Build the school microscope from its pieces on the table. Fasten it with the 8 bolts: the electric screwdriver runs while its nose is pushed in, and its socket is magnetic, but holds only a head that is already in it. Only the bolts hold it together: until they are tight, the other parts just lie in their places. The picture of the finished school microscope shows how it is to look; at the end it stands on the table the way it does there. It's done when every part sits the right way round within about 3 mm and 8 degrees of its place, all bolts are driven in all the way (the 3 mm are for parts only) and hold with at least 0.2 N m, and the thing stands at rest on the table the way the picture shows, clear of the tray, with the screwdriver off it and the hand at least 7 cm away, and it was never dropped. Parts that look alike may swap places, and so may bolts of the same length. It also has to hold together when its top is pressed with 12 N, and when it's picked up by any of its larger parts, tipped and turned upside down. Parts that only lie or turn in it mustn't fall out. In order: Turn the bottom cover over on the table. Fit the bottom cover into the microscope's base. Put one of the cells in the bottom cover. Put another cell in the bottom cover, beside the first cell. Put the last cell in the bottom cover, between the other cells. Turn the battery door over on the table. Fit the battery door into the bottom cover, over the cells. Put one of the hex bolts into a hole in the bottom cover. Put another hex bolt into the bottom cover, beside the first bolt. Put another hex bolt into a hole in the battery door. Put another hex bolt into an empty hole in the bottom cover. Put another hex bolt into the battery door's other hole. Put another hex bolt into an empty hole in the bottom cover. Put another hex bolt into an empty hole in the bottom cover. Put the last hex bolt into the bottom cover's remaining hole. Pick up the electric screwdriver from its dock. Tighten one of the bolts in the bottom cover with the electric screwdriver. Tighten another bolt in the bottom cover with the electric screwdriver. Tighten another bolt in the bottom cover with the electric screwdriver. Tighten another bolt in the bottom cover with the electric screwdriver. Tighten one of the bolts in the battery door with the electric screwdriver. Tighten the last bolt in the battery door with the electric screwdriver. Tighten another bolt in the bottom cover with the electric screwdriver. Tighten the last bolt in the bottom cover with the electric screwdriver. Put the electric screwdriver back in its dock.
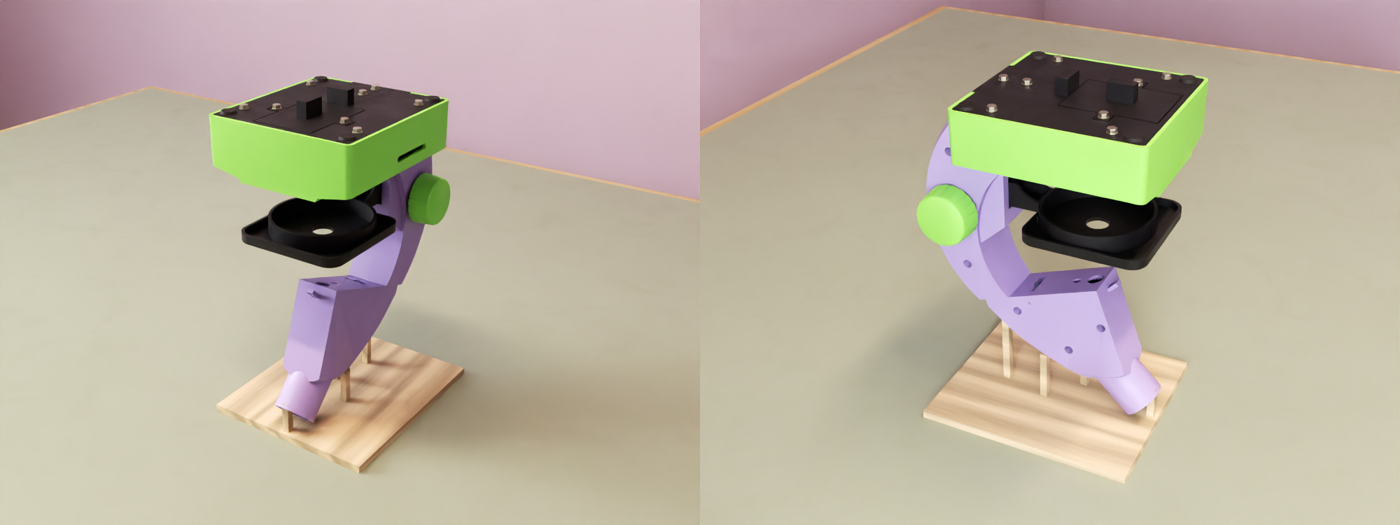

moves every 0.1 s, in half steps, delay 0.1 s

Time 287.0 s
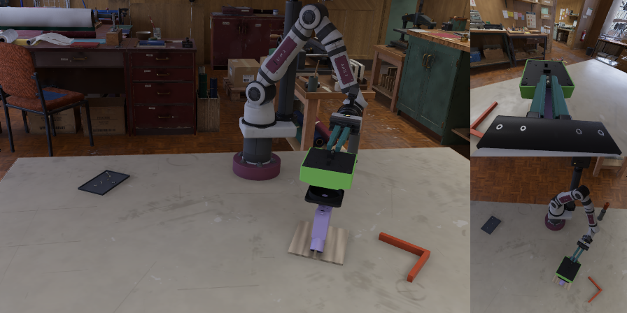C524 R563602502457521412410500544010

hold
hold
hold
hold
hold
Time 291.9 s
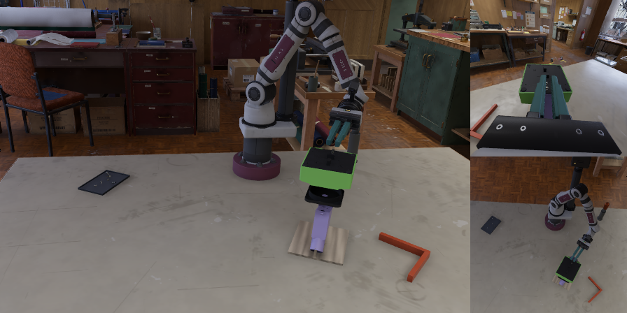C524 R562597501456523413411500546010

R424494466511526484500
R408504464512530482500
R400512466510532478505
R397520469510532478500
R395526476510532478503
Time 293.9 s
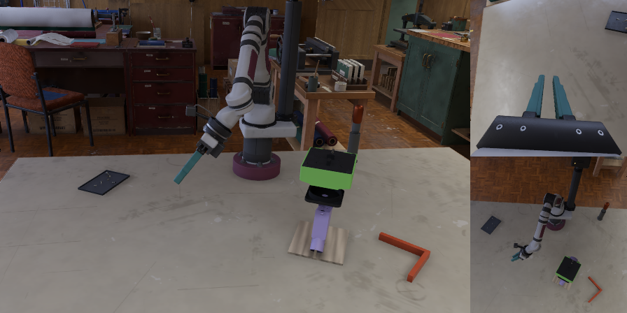C524 R462627499441580487508521597017

R411538552498532481504
R410538555496532482500
R414538558496534482500
R417536560496534482500
R422536565495534483500
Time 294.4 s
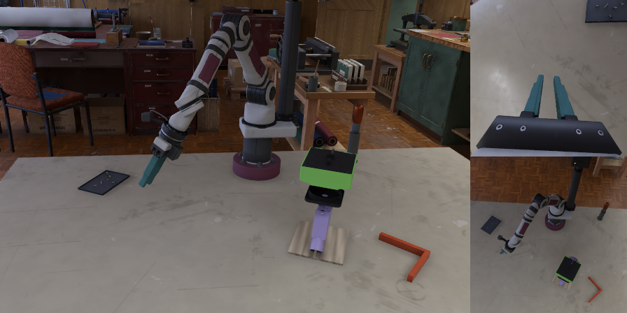C524 R439637512455589500539519590021

R425536568495534483500
R427538572495532483503
R429538573495532485500
R431536576494534485500
R437536580494534485500
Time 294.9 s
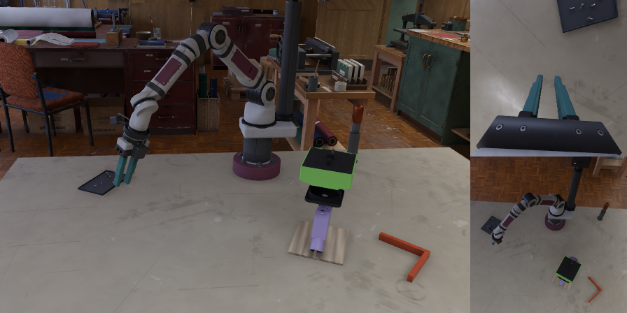C524 R420646530471595507566515574024

R439536584493532484500
R443534584493532484500
R446532585492532486505
R449532588492532486500
R452532589492532486500
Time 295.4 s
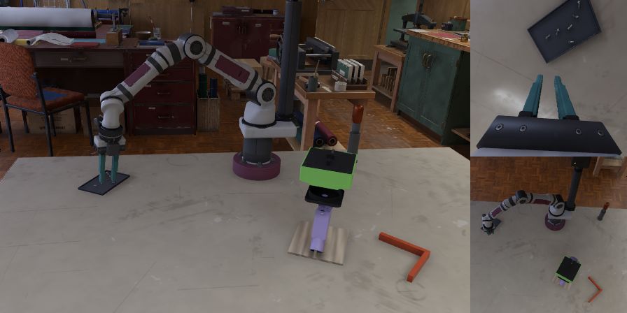C524 R405655551487599506586508551024

R458530584493530488500
R465528574493526490497
R474522560496520491500
R484514542498514495500
R491508524499508498500
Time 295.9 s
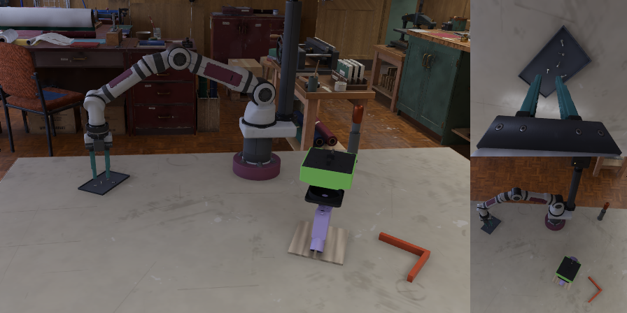C524 R395662571500600501596500528026

hold
R498502501500500500500
hold
hold
hold
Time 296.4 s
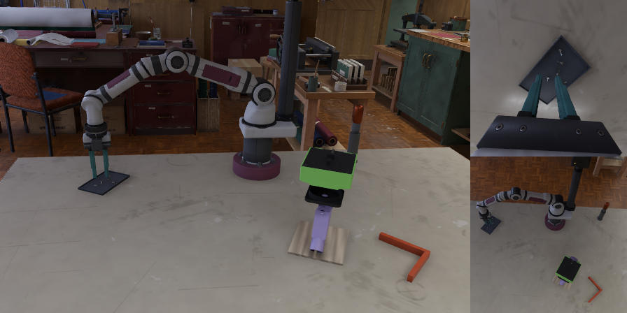C524 R394663574501600500597499525026

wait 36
R500500500500500500491
R500504500
R500510500500500500484
R500516500
R500520500500502500500
R500520500
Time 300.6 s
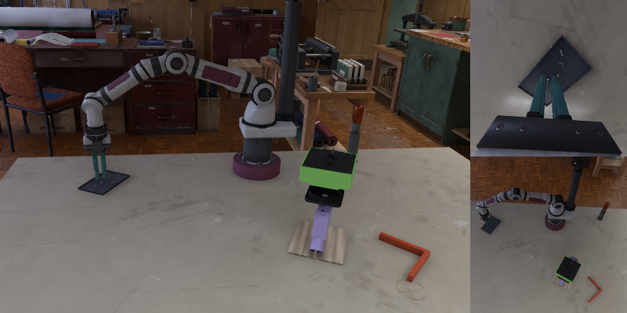C524 R394666574501600500597499525010

R500514500
R498506501
R500502500
hold
R500500500500500500490
hold
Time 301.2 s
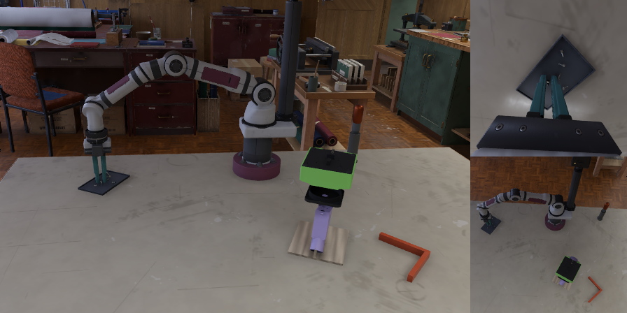C524 R394668574501600500597499524010

hold
hold
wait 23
R500498500
R500492500
R500486496
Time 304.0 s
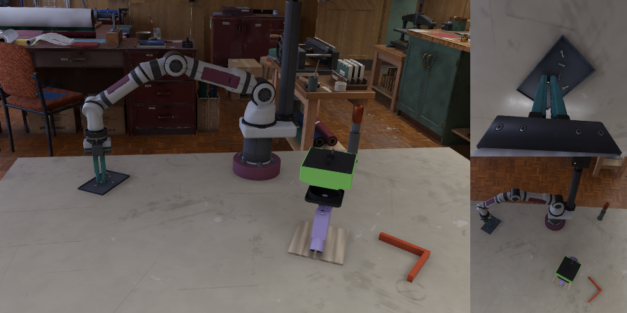C524 R394668574501600500597499524006

R504476485498504501500
R511466471494508501500
R519462450490514498500
R528460431485520496500
R538462413482526495500
